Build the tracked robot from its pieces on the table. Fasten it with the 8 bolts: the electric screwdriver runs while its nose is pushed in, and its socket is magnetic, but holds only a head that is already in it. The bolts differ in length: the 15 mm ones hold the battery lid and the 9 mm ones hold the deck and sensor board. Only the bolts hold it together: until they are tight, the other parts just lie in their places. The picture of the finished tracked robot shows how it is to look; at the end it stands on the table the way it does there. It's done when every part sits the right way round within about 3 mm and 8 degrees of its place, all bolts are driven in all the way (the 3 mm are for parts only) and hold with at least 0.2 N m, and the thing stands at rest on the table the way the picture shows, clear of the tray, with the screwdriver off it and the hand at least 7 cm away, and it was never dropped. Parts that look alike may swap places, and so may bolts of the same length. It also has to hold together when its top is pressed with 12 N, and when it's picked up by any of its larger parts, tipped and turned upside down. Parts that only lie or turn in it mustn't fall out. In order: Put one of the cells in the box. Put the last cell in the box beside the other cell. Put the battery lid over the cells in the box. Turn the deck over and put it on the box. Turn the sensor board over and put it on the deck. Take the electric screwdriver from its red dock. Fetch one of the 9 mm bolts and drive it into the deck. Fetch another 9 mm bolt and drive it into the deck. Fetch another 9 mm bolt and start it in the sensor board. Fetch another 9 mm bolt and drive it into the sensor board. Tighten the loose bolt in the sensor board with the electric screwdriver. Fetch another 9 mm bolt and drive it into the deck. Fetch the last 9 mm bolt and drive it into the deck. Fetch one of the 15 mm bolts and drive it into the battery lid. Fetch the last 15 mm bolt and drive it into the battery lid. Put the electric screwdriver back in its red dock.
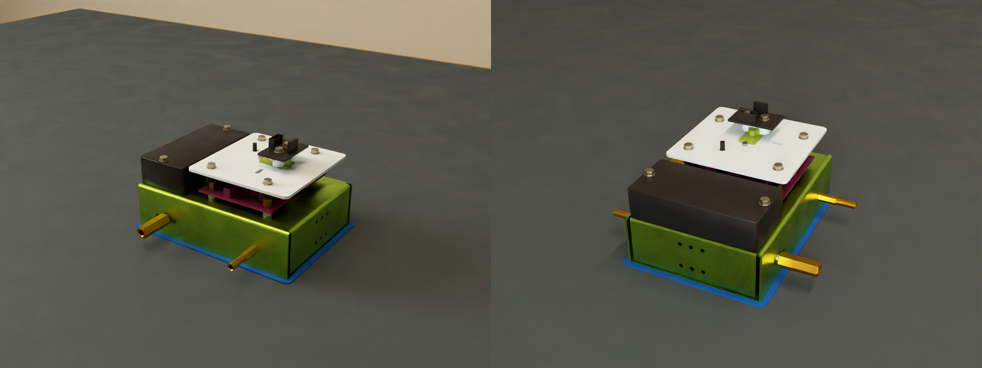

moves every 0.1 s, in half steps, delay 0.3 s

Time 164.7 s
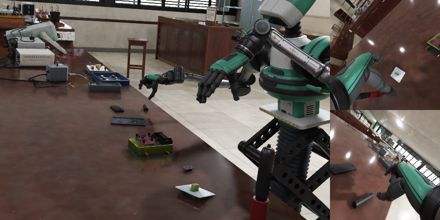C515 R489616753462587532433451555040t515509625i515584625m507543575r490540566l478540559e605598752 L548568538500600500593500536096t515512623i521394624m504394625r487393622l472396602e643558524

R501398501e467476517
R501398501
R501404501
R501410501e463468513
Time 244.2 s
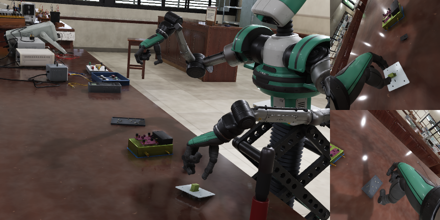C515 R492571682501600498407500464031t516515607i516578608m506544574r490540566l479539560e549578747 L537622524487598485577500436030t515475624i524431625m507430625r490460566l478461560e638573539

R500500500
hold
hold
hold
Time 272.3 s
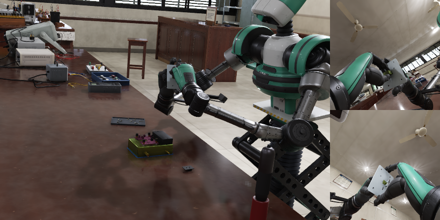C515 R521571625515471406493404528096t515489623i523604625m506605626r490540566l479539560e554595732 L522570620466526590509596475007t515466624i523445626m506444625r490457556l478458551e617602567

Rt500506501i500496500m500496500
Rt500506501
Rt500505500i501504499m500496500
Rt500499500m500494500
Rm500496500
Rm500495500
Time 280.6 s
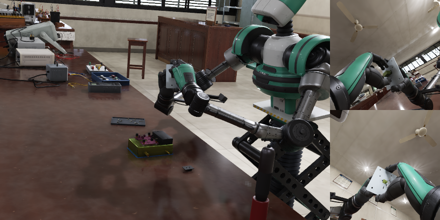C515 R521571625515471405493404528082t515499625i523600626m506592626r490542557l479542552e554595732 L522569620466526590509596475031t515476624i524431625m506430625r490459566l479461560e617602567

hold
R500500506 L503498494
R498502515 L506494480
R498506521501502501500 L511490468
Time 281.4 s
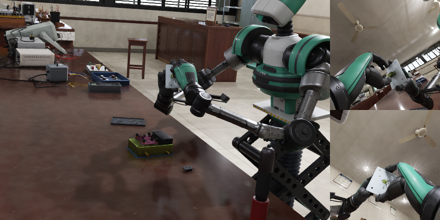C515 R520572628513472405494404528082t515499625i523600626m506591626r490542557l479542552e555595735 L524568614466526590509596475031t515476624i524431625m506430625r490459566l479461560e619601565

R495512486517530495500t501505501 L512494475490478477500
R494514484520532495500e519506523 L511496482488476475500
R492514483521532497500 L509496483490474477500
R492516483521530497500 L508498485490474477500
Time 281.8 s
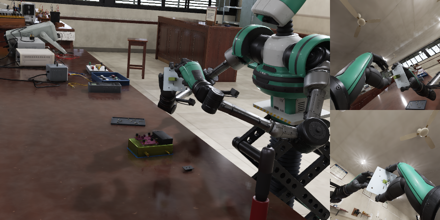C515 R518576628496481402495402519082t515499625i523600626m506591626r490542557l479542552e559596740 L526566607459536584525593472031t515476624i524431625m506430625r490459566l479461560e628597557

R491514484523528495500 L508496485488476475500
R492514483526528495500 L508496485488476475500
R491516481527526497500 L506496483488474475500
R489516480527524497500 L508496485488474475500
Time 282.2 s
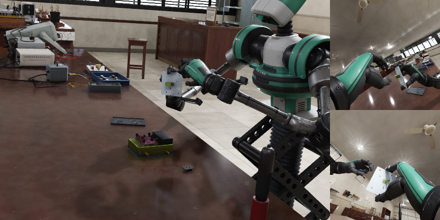C515 R515580624473498404495400504082t515498625i523600626m506591626r490542557l479542552e563598744 L528567603452551572546584471031t515476624i524431625m506430625r490459566l479461560e638588547

R489516480528524495500 L508496485488476475500
R489516480531522496500 L506496483491476476500
R489514480531518496500 L508496482491474476500
R488514478533516497500 L508496482488474475500
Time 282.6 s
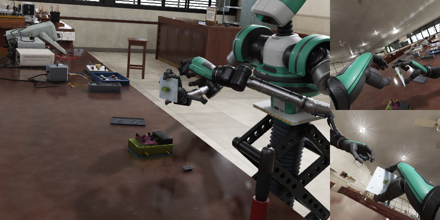C515 R512583620459515410492401487082t515499625i523600626m506591626r490542557l479542552e568602743 L529567600451564559563573474031t515476624i524431625m506430625r490459566l479461560e644575540

R488516478534514496500 L506496483488476475500
R485518478536512494500 L503496483490474474500
R484518477537510496500i499496501 L502498482490474474500
R484518477537506496500 L502496482488474475500e480488499
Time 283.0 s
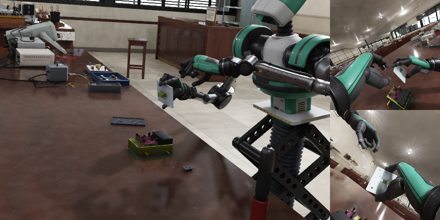C515 R509588616448539424485408463082t515499625i523600626m506591626r490542557l479542552e581614729 L531567595454578543581557483031t515476624i524431625m506430625r490459566l479461560e648558535

R485518478537502496500e475496461 L503496483488474475500
R485516478536500494500e448486480 L505496485488474475500
R484520477536498494500 L503500486488476475500
R483514475536494494500 L502496485488476475500
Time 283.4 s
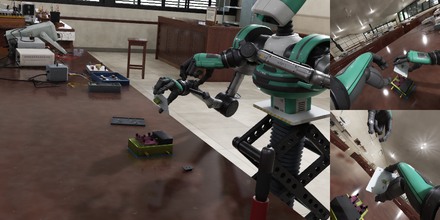C515 R506593611447559440481422440082t515499625i523600626m506591626r490542557l479542552e582616717 L532566590463588529592540496031t515476624i524431625m506430625r490459566l479461560e644556535

R484516474536490494500 L503500483488476475500
R485516475536486494500 L503500483488474475500
R487518477534484496500 L503500483488474475500
R484518480531482496500 L502498482487476474500
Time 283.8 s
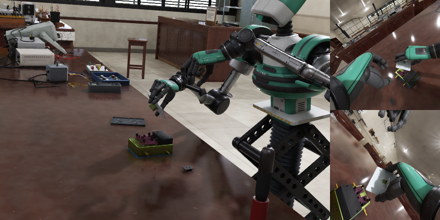C515 R502598607451575456480441421082t515499625i523600626m506591626r490542557l479542552e569611712 L533567586475596516597523511031t515476624i524431625m506430625r490459566l479461560e635556536

R484518480530480494500 L504498480488476473500
R482518481529476493500 L507498469490478477500
R484518480527474494500 L513498450492484483500e500484500
R485518478524474494500e457448469 L520498427493490490500
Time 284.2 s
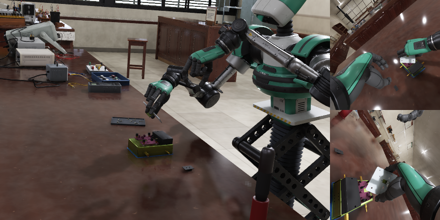C515 R499602603459586470490463408082t515499625i523600626m506591626r490542557l479542552e557602707 L534567582492600504596507528031t515476624i524431625m506430625r490459566l479461560e624554538

R487516477523472495500t500506500e456442470 L526502410
R485520481523472495500 L528506406
R484516482520470495500 L526500408500500500500
R487518483517468492500i500495501 L523500424
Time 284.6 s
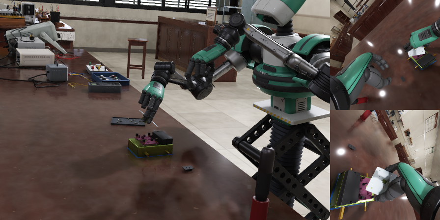C515 R497607599467592479505479402082t515499625i523600626m506591626r490542557l479542552e550594702 L537567570500600500593500536031t515476624i524431625m506430625r490459566l479461560e626552537

R485516481517468492500i500494501m501498500 L516500447
R487516483516470494500 L508500468
R489514485513474496500t500506501i500495500 L503500486
R493508490509482497500t500507501e497448456
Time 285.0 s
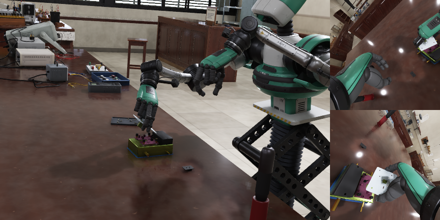C515 R493611595477596487530494405081t515499625i523599626m506591626r490542557l479542552e544580689 L543567551500600500594500535031t515476624i524431625m506430625r490459566l479461560e641551535

R496502496
Rm499498500
Ri500495501
hold
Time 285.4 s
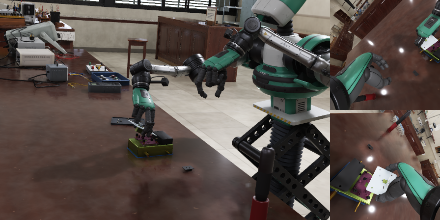C515 R492613592481598490542500409079t515500625i523598626m507590626r490542557l479542552e543571680 L543568549500600500594500535031t515476624i524431625m506430625r490459566l479461560e642551535

hold
Ri499495501
hold
Rt501507501
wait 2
Rt501506500
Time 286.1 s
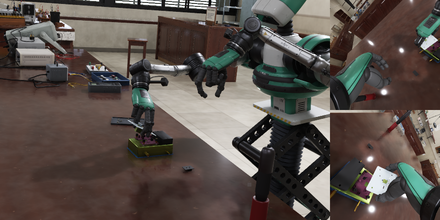C515 R491613593480598490542499409079t515500625i523598626m506589626r490542557l479542552e543570679 L543568549500600500593500535031t515476624i524431625m506430625r490459566l479461560e642551535

hold
hold
hold
Rt500506501
Ri500495501
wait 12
Rt499507501
hold
hold
hold
Rt501507501
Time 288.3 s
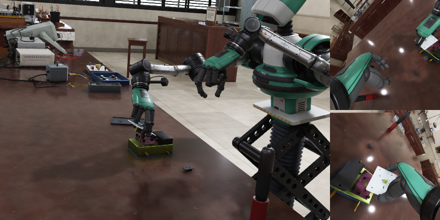C515 R491613593480598490542499409078t515500625i523598626m506589626r490542557l479542552e543570679 L543568549500600500593500535031t515476624i524431625m506430625r490459566l479461560e642551535

hold
hold
Rt501507500
hold
Rt501506500
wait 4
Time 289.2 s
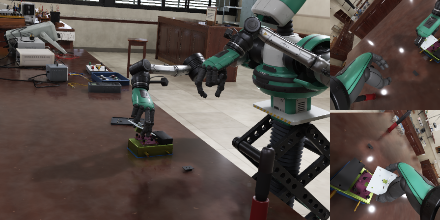C515 R491613593480598490542499409078t515500624i523598626m506589626r490542557l479542552e543570679 L543568549500600500593500535031t515476624i524431625m506430625r490459566l479461560e642551535

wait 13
R501498510501500499500
R500496524503500497500
R501496543502500496500
R501494559503500494500
R500494571505500493500
R500492574505500493500
R503494574506500492500
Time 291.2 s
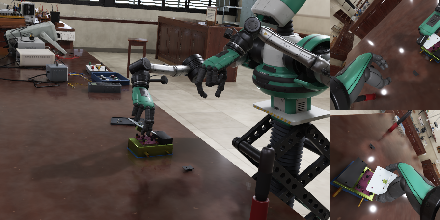C515 R492613597482598491542500409078t515500624i523598626m506589626r490542557l479542552e542572684 L543568549500600500593500535031t515476624i524431625m506430625r490459566l479461560e642551535

R503496574506502492500
R501498572505502490500
R501502572506500489500
R501504572507500490500
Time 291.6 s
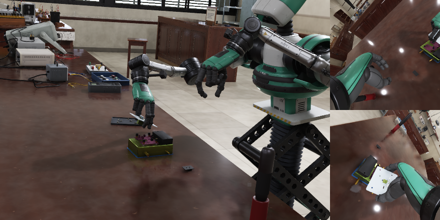C515 R492612613486599495542501409078t515500624i523598626m506589626r490542557l479542552e540577696 L543568549500600500594500535031t515476624i524431625m506430625r490459566l479461560e642551535

R503506574507500490500
R504506575506500489500
R506506574506500489500e502502550
R506514568507502490500
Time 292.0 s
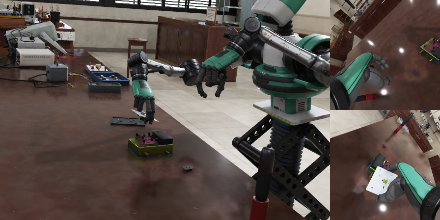C515 R493612630493600499541502409078t515500624i523598626m506589626r490542557l479542552e540581710 L543568549500600500593500535031t515476624i524431625m506430625r490459566l479461560e642551535

R506530560506502492500
R504548543505500493500
R503562521m501499499
R503562506
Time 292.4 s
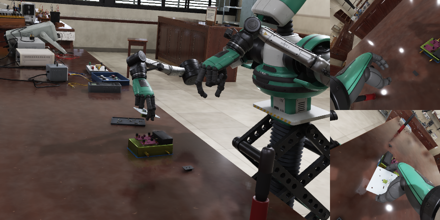C515 R494615646500600504541504409078t515500624i523598626m506589626r490542557l479542552e542583719 L543567549500600500593500535031t515476624i524431625m506430625r490459566l479461560e642551535

R501548501t500507501
R500528500
hold
hold
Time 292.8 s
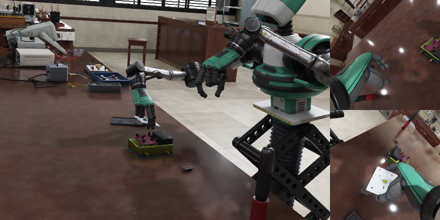C515 R495626650503600505541504409078t515500624i523598626m507589625r490542557l479542552e544586721 L543568549500600500593500535031t515476624i524431625m506430625r490459566l479461560e642551535

hold
Rt501506501
R500500500
hold
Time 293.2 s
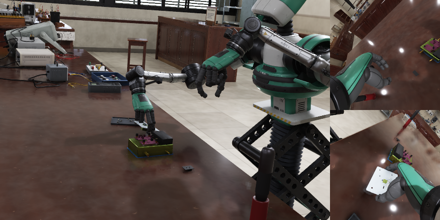C515 R495630650503600505541504409078t515500625i523598626m507589625r490542557l479542552e544587720 L543568549500600500593500535031t515476624i524431625m506430625r490459566l479461560e642551535

hold
Rm499499500
hold
hold
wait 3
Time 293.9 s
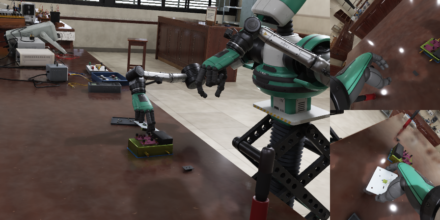C515 R495630650502600505541504409078t515500625i523598626m506589625r490542557l479542552e544587720 L543568549500600500593500535031t515476624i524431625m506430625r490459566l479461560e642551535

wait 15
R500502500503500494500
R499508499505500490500
R499510499505500490500
R500512500503500494500m500500501
R500510500503500497500
R500508500
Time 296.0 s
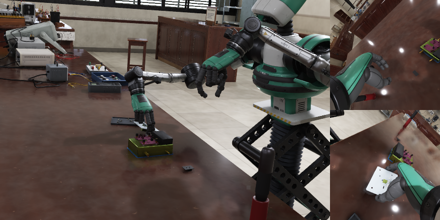C515 R495631650507599507541504409078t515500625i523598626m506589625r490542557l479542552e543586717 L543567549500600500593500535031t515476624i524431625m506430625r490459566l479461560e642551535

R500508500m500499500
R500498500
hold
hold
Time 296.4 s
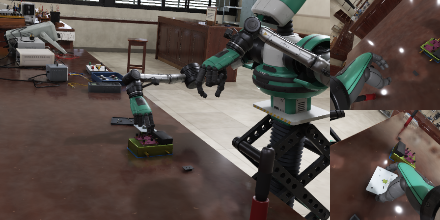C515 R495633650509599509541504409078t515500625i523598626m506589625r490542557l479542552e543586716 L543567549500600500593500535031t515476624i524431625m506430625r490459566l479461560e642551535

hold
hold
hold
hold
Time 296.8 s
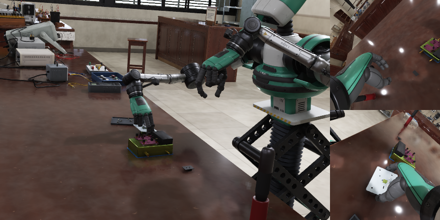C515 R495632650509599509541505409078t515500625i523598626m506589625r490542557l479542552e543586716 L543567549500600500593500535031t515476624i524431625m506430625r490459566l479461560e642551535

R500500500t500503500i500497500
Rt501500500i500499500m500499500
Rt500499500i500501500m500501500
Rt500499500i500502500m500502500
Rt500498500i500503500m500503500
Rt500498500i500503500m500504500
hold
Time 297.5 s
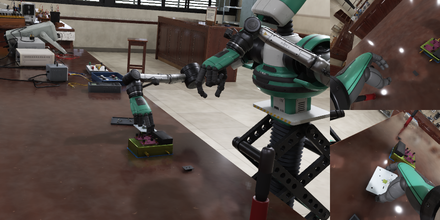C515 R495633650509599509541505409081t516498625i523599625m506589625r490542557l479542552e543586716 L543567549500600500593500535031t515476624i524431625m506430625r490459566l479461560e642551535

Ri500499500m500503500
Rt500501500i500497500
Ri500496500m500501500
Rt500497500i500501500m500506500r500499502l500499502
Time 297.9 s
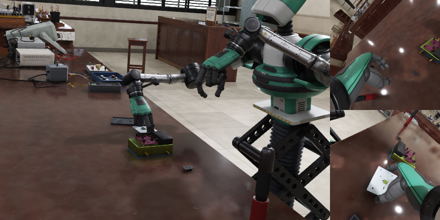C515 R495633650509599509541504409087t515496625i523602625m506593625r490542557l479542552e543586716 L543568549500600500593500535031t515476624i524431625m506430625r490459566l479461560e642551535

Rt500495500m500509500r500499504l500498504
Ri500503500m500510500l500499503
Rm500508499r500497504l501498503
Rt500496499i500503499m500508499r500498504l501498503
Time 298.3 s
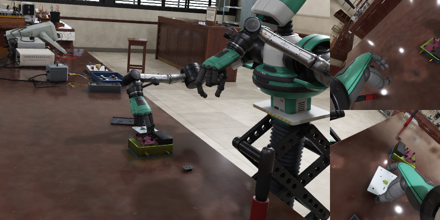C515 R495633650509599509541504409089t515495625i523600625m506596625r490542558l478541553e543586716 L543567549500600500593500535031t515476624i524431625m506430625r490459566l479461560e642551535

Rm500504500
Rm500500501r500500502l500500502
Rr500500502
Rm500497500
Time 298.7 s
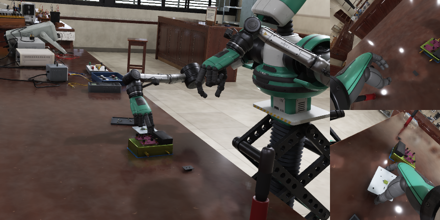C515 R495633650509599509541504409096t515490624i523603625m506607625r490539563l479538557e543586716 L543568549500600500593500535031t515476624i524431625m506430625r490459566l479461560e642551535

Rm500497500r500501501l500501501
Rr500501501
hold
hold
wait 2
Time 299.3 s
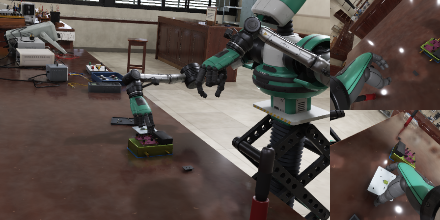C515 R495633650509599509541504409096t515488623i524605624m506605625r490540566l479539559e543586716 L543567549500600500593500535031t515476624i524431625m506430625r490459566l479461560e642551535

hold
hold
hold
hold
hold
Rm499500500
hold
hold
hold
hold
hold
hold
Rm501500500
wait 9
Rm499500500
hold
hold
hold
hold
hold
R500500500499500501500
R500498500494500508500
R501498499490500515500
R503500500488498519500m501500500
R501500501488496519500
R500498500488496519500
R500498500487498518500
